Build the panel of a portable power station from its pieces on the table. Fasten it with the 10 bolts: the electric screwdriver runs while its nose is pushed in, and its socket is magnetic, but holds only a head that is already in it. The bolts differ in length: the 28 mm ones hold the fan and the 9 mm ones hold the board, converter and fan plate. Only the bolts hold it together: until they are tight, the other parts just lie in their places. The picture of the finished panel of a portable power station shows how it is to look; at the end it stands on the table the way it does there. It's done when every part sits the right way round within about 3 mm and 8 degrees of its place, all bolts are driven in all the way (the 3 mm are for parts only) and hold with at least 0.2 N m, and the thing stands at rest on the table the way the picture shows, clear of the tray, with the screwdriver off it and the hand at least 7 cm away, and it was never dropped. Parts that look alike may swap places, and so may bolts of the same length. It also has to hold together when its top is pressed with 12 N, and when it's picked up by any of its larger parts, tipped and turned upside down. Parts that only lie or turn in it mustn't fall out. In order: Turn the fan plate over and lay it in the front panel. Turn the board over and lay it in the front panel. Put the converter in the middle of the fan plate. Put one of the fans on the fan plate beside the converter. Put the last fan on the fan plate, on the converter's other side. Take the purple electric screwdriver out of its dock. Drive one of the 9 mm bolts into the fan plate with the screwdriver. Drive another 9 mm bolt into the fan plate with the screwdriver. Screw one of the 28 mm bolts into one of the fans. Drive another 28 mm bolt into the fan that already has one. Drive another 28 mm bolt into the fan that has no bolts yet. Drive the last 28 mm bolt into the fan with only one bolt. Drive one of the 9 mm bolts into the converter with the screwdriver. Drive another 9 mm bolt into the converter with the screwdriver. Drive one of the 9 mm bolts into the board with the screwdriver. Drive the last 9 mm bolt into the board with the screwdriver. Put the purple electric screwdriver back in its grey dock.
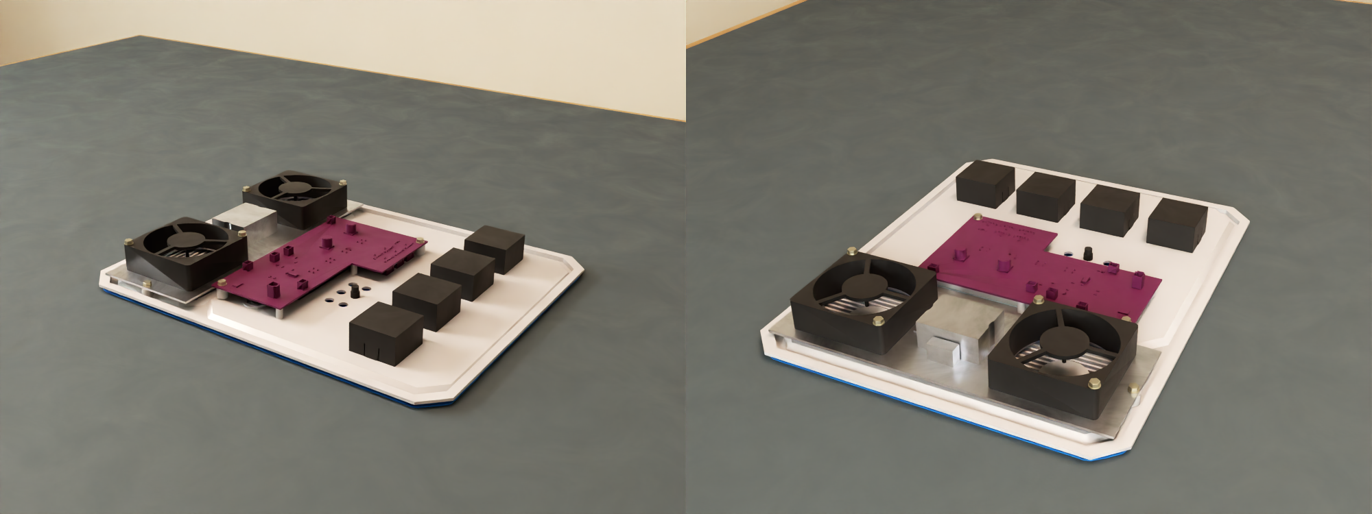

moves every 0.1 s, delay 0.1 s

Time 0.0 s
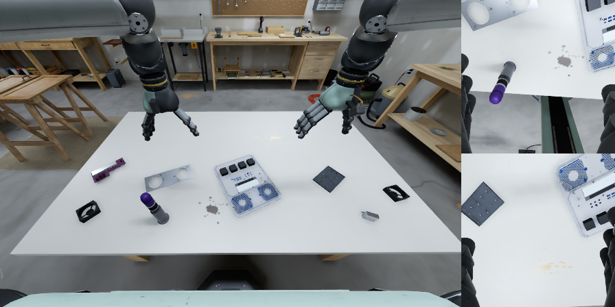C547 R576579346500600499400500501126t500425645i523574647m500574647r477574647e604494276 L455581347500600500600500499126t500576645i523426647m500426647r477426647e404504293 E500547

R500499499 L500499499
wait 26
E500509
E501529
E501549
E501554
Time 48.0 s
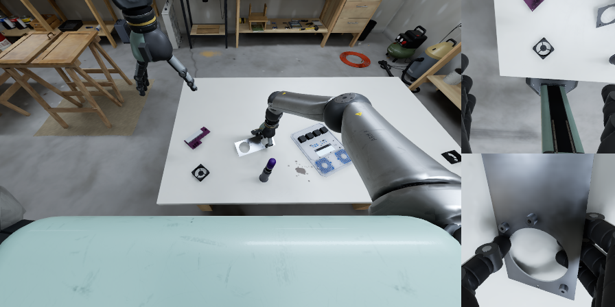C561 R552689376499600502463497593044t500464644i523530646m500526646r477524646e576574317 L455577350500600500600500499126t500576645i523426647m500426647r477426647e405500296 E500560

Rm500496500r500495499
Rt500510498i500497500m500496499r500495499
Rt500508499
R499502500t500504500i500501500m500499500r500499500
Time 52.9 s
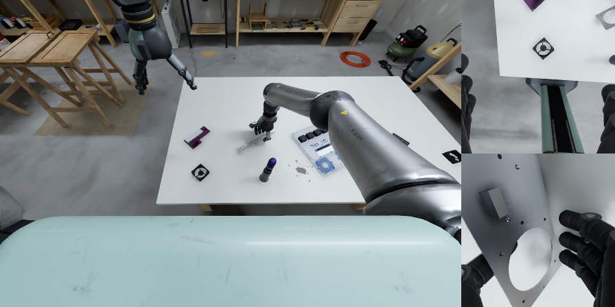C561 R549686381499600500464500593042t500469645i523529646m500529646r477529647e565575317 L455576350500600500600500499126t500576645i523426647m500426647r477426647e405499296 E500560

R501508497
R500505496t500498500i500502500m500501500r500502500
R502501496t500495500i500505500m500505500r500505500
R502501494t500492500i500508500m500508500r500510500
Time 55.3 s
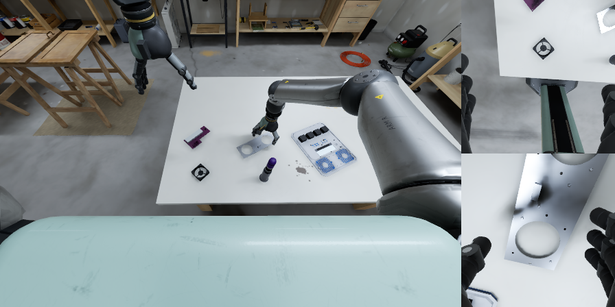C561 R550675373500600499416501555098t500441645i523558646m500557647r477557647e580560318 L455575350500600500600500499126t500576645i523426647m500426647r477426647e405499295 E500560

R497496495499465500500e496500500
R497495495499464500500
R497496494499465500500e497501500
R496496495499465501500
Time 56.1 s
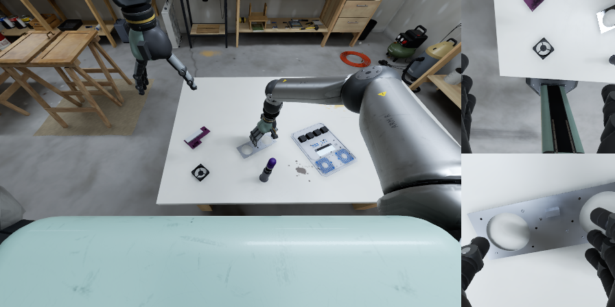C561 R547674369501600497412500452099t500440645i523558646m500557647r477558647e579558319 L455576350500600500600500499126t500576645i523426647m500426647r477426647e405499296 E500560

R496495495499465501500
R497496495499465501500e495498501
R496496496499465501500e496501501
R497497495499465500500
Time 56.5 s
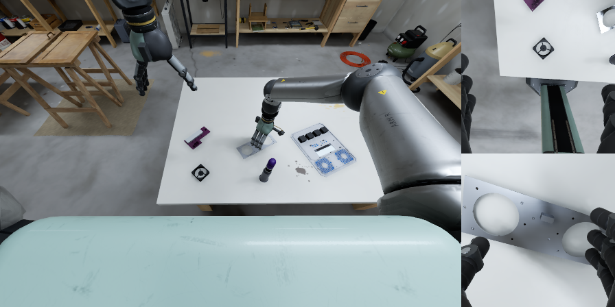C561 R545672368501600496449497414099t500440645i523558646m500557647r477558647e579557319 L455576350500600500600500499126t500576645i523426647m500426647r477426647e405499296 E500560

R497496495499465501500e496501501
R496495496499465501500
R497497496499466501500e496502501
R495497495499466501500
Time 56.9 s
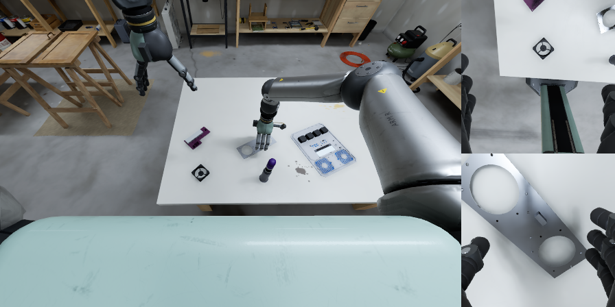C561 R543671366502600495500495400099t500440645i523558646m500557647r477558647e578556319 L455576350500600500600500499126t500576645i523426647m500426647r477426647e405499296 E500560

R497497496499472501500
R498496498500478501500e497502500
R499498497500483501500
R500499497499487500500
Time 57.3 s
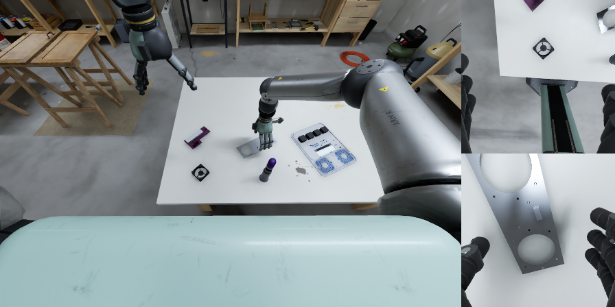C561 R542671366502600495535495407099t500440645i523558646m500557647r477558647e578557319 L455577350500600500600500499126t500576645i523426647m500426647r477426647e404500296 E500560

R500500497499493500500
R500498499500498500500
hold
hold
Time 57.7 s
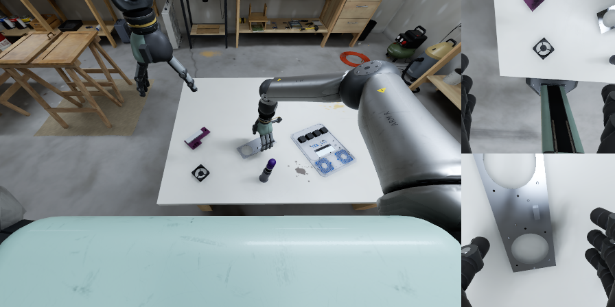C561 R542671365503600494542494409099t500440645i523558646m500557647r477558647e577556319 L455577350500600500600500499126t500576645i523426647m500426647r477426647e404500296 E500560

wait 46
Rt500498501i500506500m500503500r500507499
Rt500496502i500516498m500508501r500521496
Rt500488501i500530492m500509501r500534490
Rt500488500i500536484m500509500r500533486
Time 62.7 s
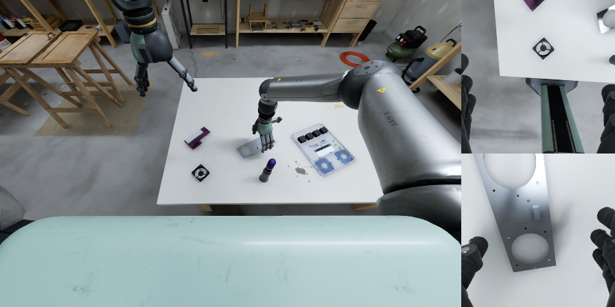C561 R542671365503600494541494409112t500435646i523574644m500565648r477578644e577556319 L455577350500600500600500499126t500576645i523426647m500426647r477426647e404500296 E500560

Ri500527486m500509499r500522488
Rt500496500
Rt500498500i500506495r500507495
Rt500497499
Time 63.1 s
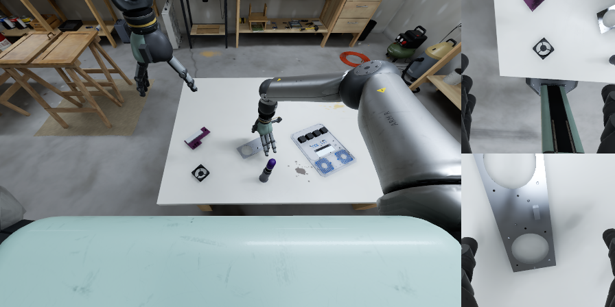C561 R542671365503600494541494409126t500427646i523601630m500574646r477601631e577556319 L455577350500600500600500499126t500576645i523426647m500426647r477426647e404500296 E500560

hold
Rt500499499m500499500
R500503499t500504500m500495500
R501509499t500508500m500492500
R501513499t500510500m500491500
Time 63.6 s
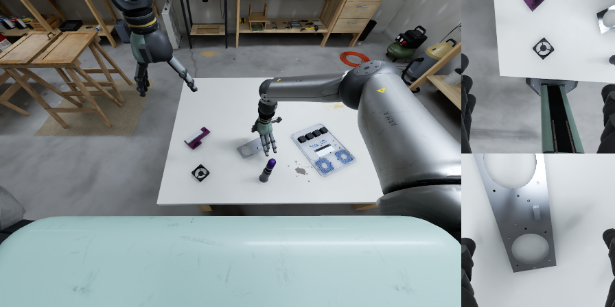C561 R542673365503600494541494409125t500427645i523602629m500570647r477601630e576558319 L455577350500600500600500499126t500576645i523426647m500426647r477426647e404500296 E500560

R500513499t500511500m500490500
R499509500t500509500m500490500
Rt500507500m500489500
Rt500506500m500489500
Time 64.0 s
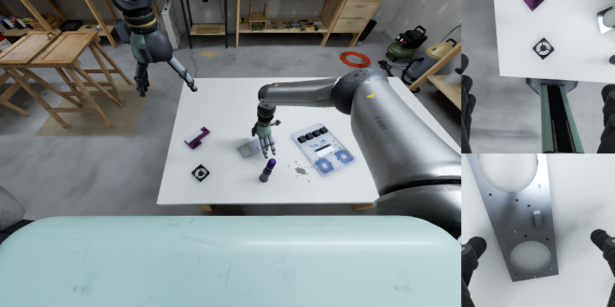C561 R542678365503600494541494409101t500439645i523602629m500558647r477601631e575561319 L455577350500600500600500499126t500576645i523426647m500426647r477426647e404500296 E500560

Rt500506500m500496500
Rt500507500m500496500
Rm500499500
Rt500499500i500499501m500493500r500501499
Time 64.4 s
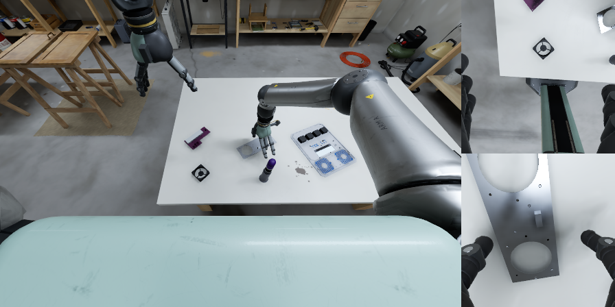C561 R542677365503600494541494409087t500446646i523602629m500550647r477601631e575561319 L455577350500600500600500499126t500576645i523426647m500426647r477426647e404500296 E500560

Rt500503500i500497503m500487499r500498502
R501499498t500508500i500494505m500482499r500494505
Rt500511500i500494505r500492506
Rt500502499i500503498m500509500r500504496
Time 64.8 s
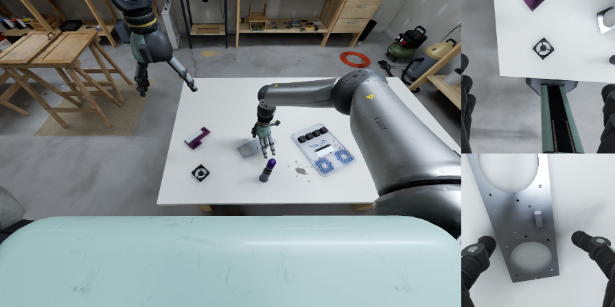C561 R542678365503600494541494409068t500450646i523598632m500536646r477597634e575561319 L455577350500600500600500499126t500576645i523426647m500426647r477426647e404500296 E500560

Rr500507494
hold
hold
Rm500502500
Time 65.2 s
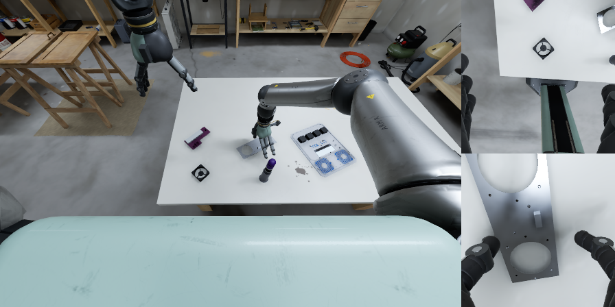C561 R542677365503600494541494409078t500451645i523602630m500547646r477603629e575561319 L455577350500600500600500499126t500576645i523426647m500426647r477426647e404500296 E500560

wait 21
R501501499501499501500t500504500m500496500
R502505498501498501500t500507495m500492495
R504512497500497500500t500511490m500489490
R505520497501495500500t500510488m500489486e497519497
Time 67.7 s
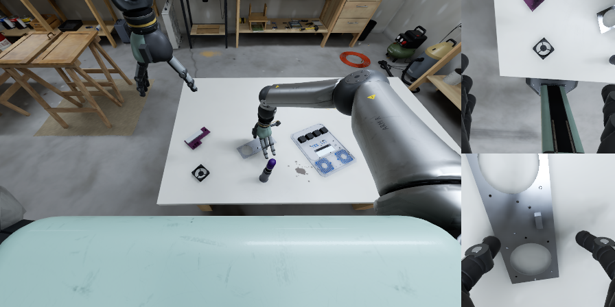C561 R543679365502600495543495410068t500456643i523602630m500541644r477603629e575562319 L455577350500600500600500499126t500576645i523426647m500426647r477426647e404500296 E500560

R504523497501496501500t500510488m500491489
R504522497t500509492m500491494
R501516498m500490498
R500510498t500504498m500490499
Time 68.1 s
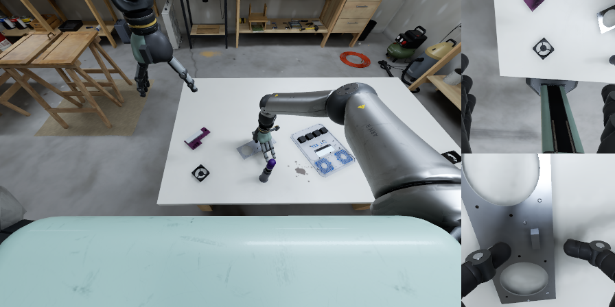C561 R544689364502600496547495412042t500468630i523602630m500529631r477603629e574570318 L455578350500600500600500499126t500576645i523426647m500426647r477426647e404500296 E500560

R500505499t500503500m500494499
R500502498500499500500t500505502m500495500
Rt500507501m500496500
Rt500505500
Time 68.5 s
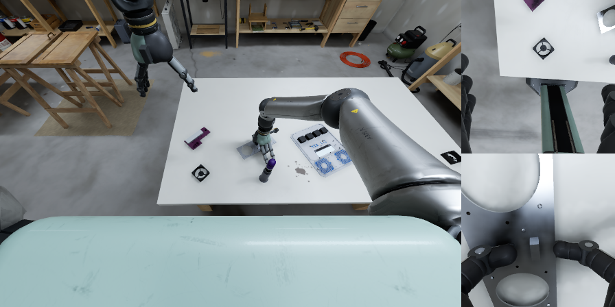C561 R544692364502600496548495412029t500473629i523602630m500520631r477603629e573571317 L455578350500600500600500499126t500576645i523426647m500426647r477426647e404500296 E500560

Rt500504500m500495500
Rt500503500m500495500
Rt500504500m500495500
Rt500504500m500495500
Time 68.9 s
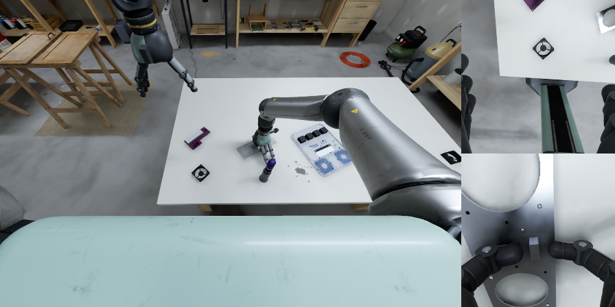C561 R544692364502600496548495412019t500478629i523602630m500515631r477603629e573571317 L455578350500600500600500499126t500576645i523426647m500426647r477426647e404500296 E500560

Rt500504500m500495500
Rt500505500m500495500
Rt500505500m500495500
Rt500505499m500495500
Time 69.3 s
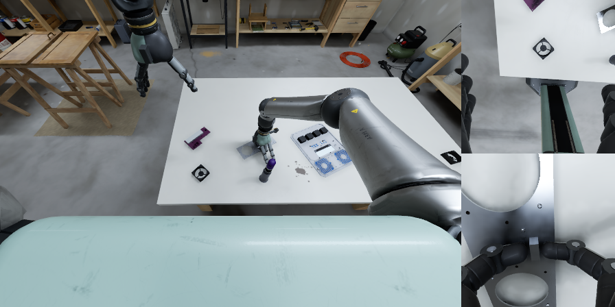C561 R544692364502600496548495412009t500483630i523602630m500509631r477603629e573571317 L455578350500600500600500499126t500576645i523426647m500426647r477426647e404500296 E500560

Rt500505499m500495500
Rt500501499m500498499
Rt500503497i500499501m500494495r500498502
Rt500506496i500495504m500489492r500494505
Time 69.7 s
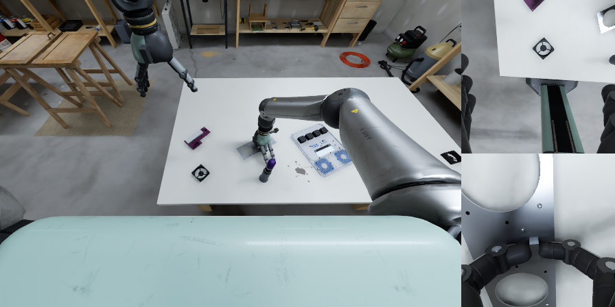C561 R544692364502600496548495412004t500485630i523602630m500507631r477603629e573571317 L455578350500600500600500499126t500576645i523426647m500426647r477426647e404500296 E500560

Rt500507495i500492506m500489492r500493506
Rt500508496i500493505m500488493r500493505
Ri500494505r500494505
Ri500493504r500493505
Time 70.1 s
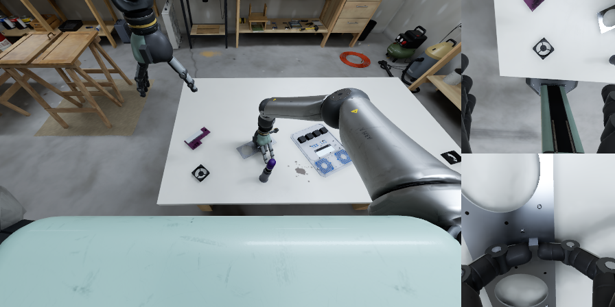C561 R544692364502600496548495412002t500486628i523594636m500506630r477595635e573571317 L455578350500600500600500499126t500576645i523426647m500426647r477426647e404500296 E500560

Ri500493504r500493504
Ri500494504r500495504
Ri500493504r500494503
Ri500493504r500494504
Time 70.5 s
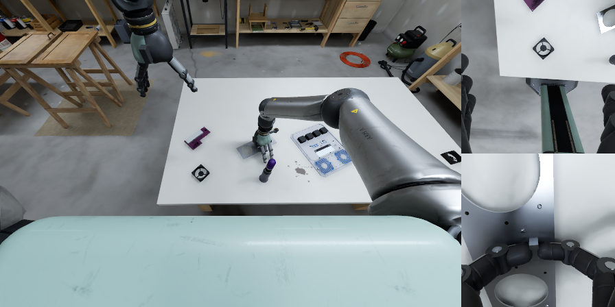C561 R544692364502600496548495412002t500486629i523587641m500506630r477588640e573571317 L455578350500600500600500499126t500576645i523426647m500426647r477426647e404500296 E500560

Ri500496502r500496502
Ri500496502r500497502
R500498499r500499500
R500496499r500498501
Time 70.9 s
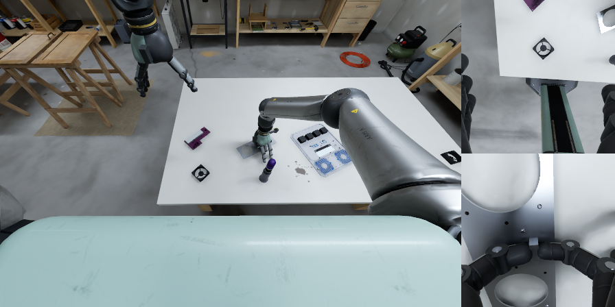C561 R544692364502600496548495412002t500486629i523580644m500506630r477583643e573571317 L455578350500600500600500499126t500576645i523426647m500426647r477426647e404500296 E500560

R500494499i500498501r500499500
R501491499r500498501
R501487498
R501483499r500498501
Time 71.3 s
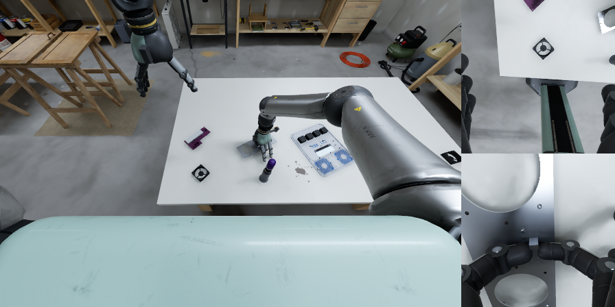C561 R544688364502600496548495412002t500486629i523579645m500506630r477581644e575569318 L455578350500600500600500499126t500576645i523426647m500426647r477426647e404500296 E500560

R500480499
R500481498
R500484498r500499500
hold
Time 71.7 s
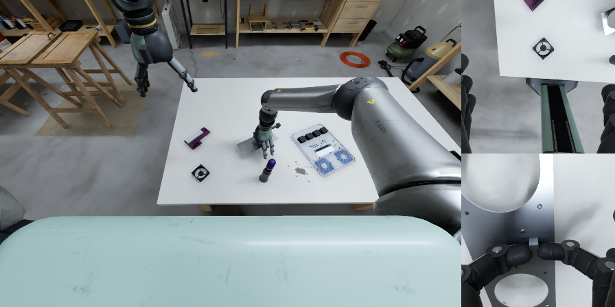C561 R544681364502600496548496412002t500486629i523579645m500506630r477579645e578564318 L455578350500600500600500499126t500576645i523426647m500426647r477426647e404500296 E500560

R500497499r500499500
Rr500499500
hold
hold
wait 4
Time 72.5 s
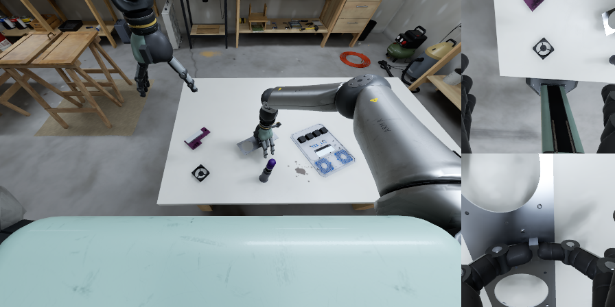C561 R544680364502600496548495412002t500486629i523579645m500506630r477578645e578563318 L455578350500600500600500499126t500576645i523426647m500426647r477426647e404500296 E500560

hold
hold
hold
hold
hold
hold
hold
hold
hold
Rt500507497
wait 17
R501498498
R501494498
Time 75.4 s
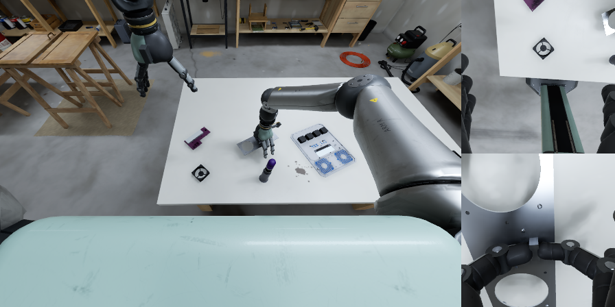C561 R544680364502600496548495412002t500486629i523579645m500506630r477578645e578563318 L455578350500600500600500499126t500576645i523426647m500426647r477426647e404500296 E500560

R505490498
R515491496
R526495493500501500500
R536497491
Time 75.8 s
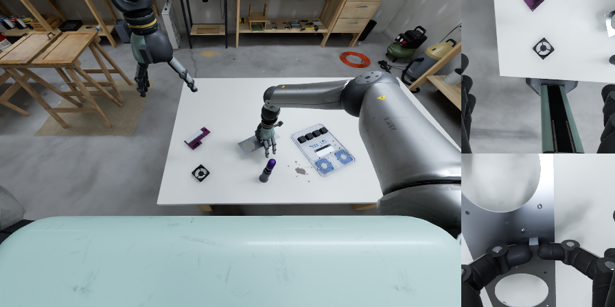C561 R549677363502600496548495412002t500486629i523578645m500506630r477578645e585560317 L455578350500600500600500499126t500576645i523426647m500426647r477426647e404500296 E500560

R542498489500501500500
R544498487
R544498487500501500500m500488492
R543499488
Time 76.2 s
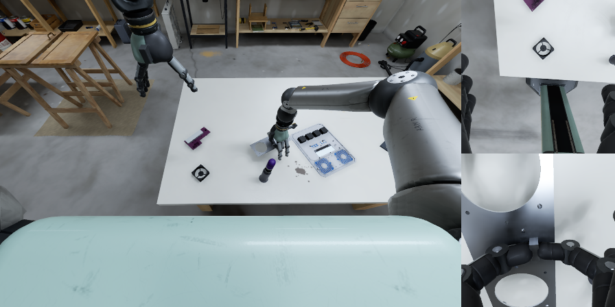C561 R566677358502600496546495412002t500486629i523578645m500506630r477578645e599558311 L455578350500600500600500499126t500576645i523426647m500426647r477426647e404500296 E500560

R542500489500501500500
R543500488e527504483
R544499488500501500500
R545499489
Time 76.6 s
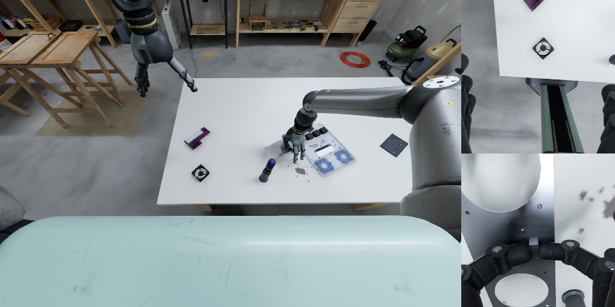C561 R585677353502600496545495411002t500486629i523578645m500506630r477578645e612558303 L455578350500600500600500499126t500576645i523426647m500426647r477426647e404500296 E500560

R543498491500501500500
R543498490500502499500e518504484
R544499489
R544500488500501500500
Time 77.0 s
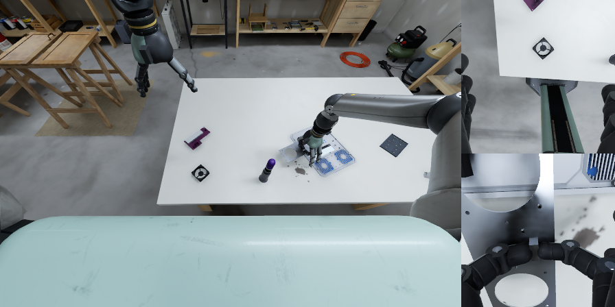C561 R605678349502600495543495410002t500486629i523578645m500506630r477578645e621559295 L455579350500600500600500499126t500576645i523426647m500426647r477426647e404500296 E500560

R543499488500501500500
R542498488
R543498487
R546497487500501499500e512507484
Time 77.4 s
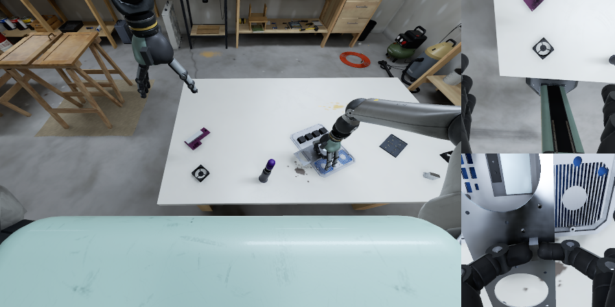C561 R624678344502600495543495410002t500486629i523578645m500506630r477578645e627559288 L455579350500600500600500499126t500576645i523426647m500426647r477426647e404501297 E500560

R544497487
R543498487500501500500
R538499490500501500500
R531504491
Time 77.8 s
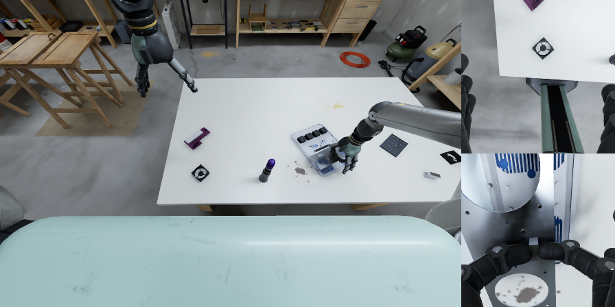C561 R643677339502600495541495409002t500486629i523578645m500506630r477578645e631560283 L455578350500600500600500499126t500576645i523426647m500426647r477426647e404500297 E500560

R521508494500501499500
R510509497
R502507499
R499503499
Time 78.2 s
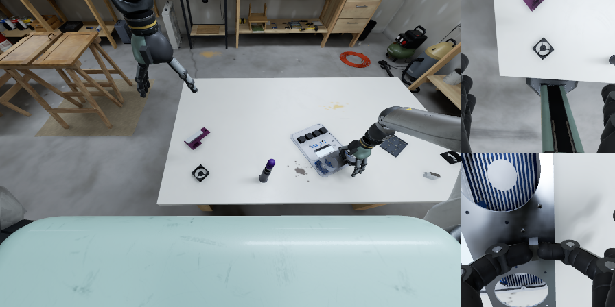C561 R651681337502600495540494409002t500486629i523578645m500506630r477578645e630563283 L455578350500600500600500499126t500576645i523426647m500426647r477426647e404500296 E500560

hold
hold
hold
hold
hold
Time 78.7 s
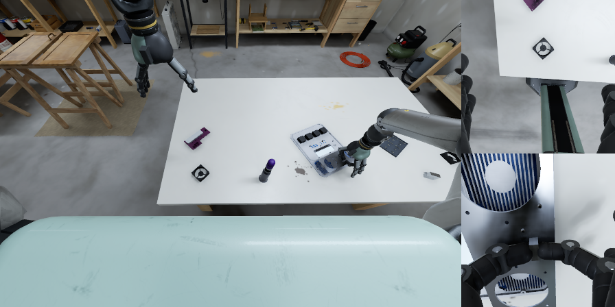C561 R651682337502600495540494409002t500486629i523578645m500506630r477578645e630564283 L455578350500600500600500499126t500576645i523426647m500426647r477426647e404500296 E500560

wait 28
R499499499
R498501499
R496504500500500501500
R493508500501500501500
R491513500
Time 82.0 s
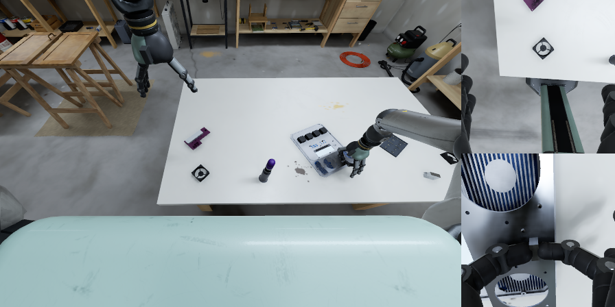C561 R650684337501600495540495409002t500486629i523578645m500506630r477578645e629565284 L455578350500600500600500499126t500576645i523426647m500426647r477426647e404500297 E500560

R493513500
R497511499
R499507499
R499504498
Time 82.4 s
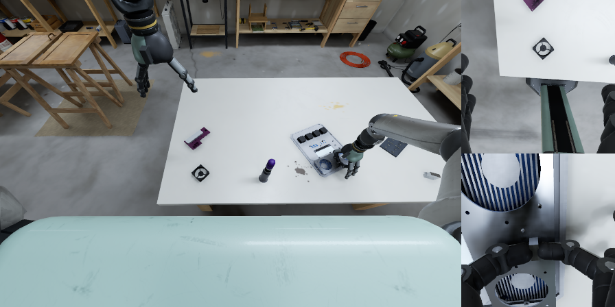C561 R648690337501600495540495409002t500486629i523578645m500506630r477578645e627569286 L455578350500600500600500499126t500576645i523426647m500426647r477426647e404500296 E500560

R499501499
hold
R498499499
hold
